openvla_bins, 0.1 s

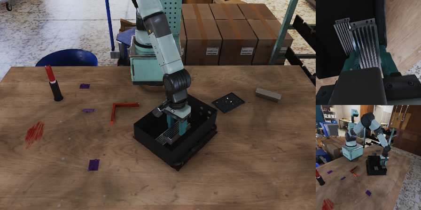R 74 90 999, 5 76 64, 73 42 -55, 46. Camera 897, 0 -74 -67

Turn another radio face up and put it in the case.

128 130 130 128 128 128 96
